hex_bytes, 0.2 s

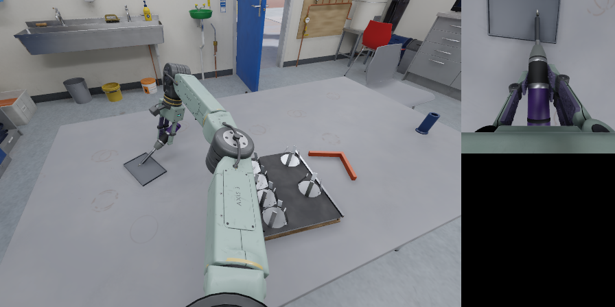R -250 482 629, -31 94 -13, -76 -16 63, 32. Base. Camera 543, 0 67 74, 100 0 0

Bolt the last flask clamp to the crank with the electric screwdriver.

82981B7E273B7CD70BD50800800800
